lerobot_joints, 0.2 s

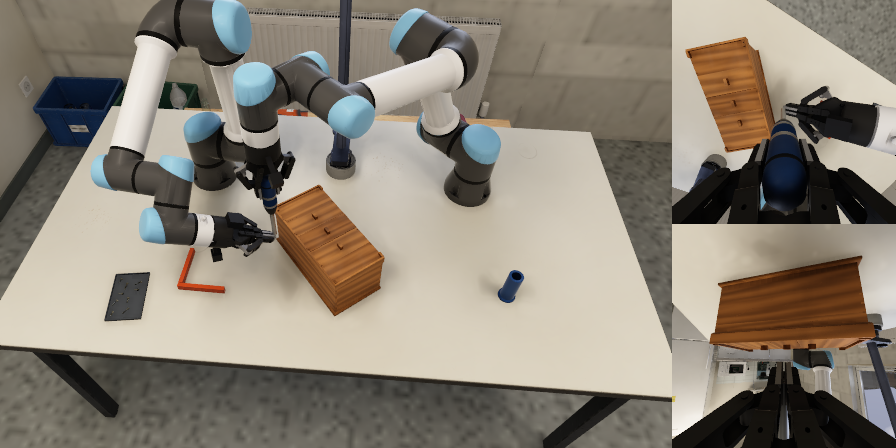R joints -7 7 110 76 43 40, 463 -159 213, -36 78 -52, -91 -42 -1, 2. L joints 44 25 55 80 90 72, 451 -136 382, 1 -1 -100, 47 -88 1, 34. Camera 1195 72 1197, -62 -5 -78, -8 100 0
{"right_j1.pos": -6.9, "right_j2.pos": 7.3, "right_j3.pos": 110.3, "right_j4.pos": 76.5, "right_j5.pos": 43.5, "right_j6.pos": 39.7, "right_grip.pos": 2, "left_j1.pos": 43.6, "left_j2.pos": 24.9, "left_j3.pos": 54.5, "left_j4.pos": 80.1, "left_j5.pos": 90.2, "left_j6.pos": 71.8, "left_grip.pos": 39}

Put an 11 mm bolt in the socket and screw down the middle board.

{"right_j1.pos": -6.8, "right_j2.pos": 7.3, "right_j3.pos": 110.4, "right_j4.pos": 76.8, "right_j5.pos": 43.6, "right_j6.pos": 40.0, "right_grip.pos": 0, "left_j1.pos": 43.6, "left_j2.pos": 24.9, "left_j3.pos": 54.5, "left_j4.pos": 80.0, "left_j5.pos": 90.1, "left_j6.pos": 71.7, "left_grip.pos": 28}
